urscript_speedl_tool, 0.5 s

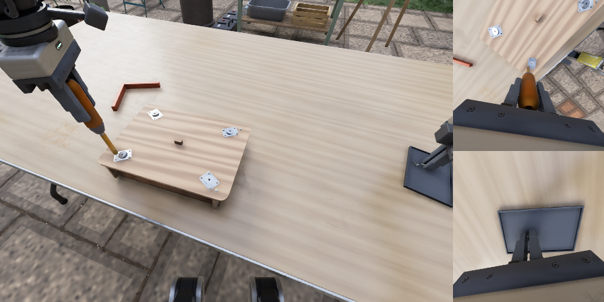R 514 423 290, 0 100 0, -40 0 -92, 6. L -255 239 285, 1 100 1, 18 1 -98, 30. Base. Head 0 52. Camera 439, 0 79 62, 100 0 0

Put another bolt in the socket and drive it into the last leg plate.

speedl(in_tool([0.013, 0.001, -0.003, 0.00, 0.00, 0.00]), a=5) # right
rq_move(248) # right
speedl(in_tool([0.000, 0.000, 0.000, 0.00, 0.00, 0.00]), a=5) # left
rq_move(254) # left
set_base([0.000, 0.000, 0.000])
set_head([0.00, 0.00])
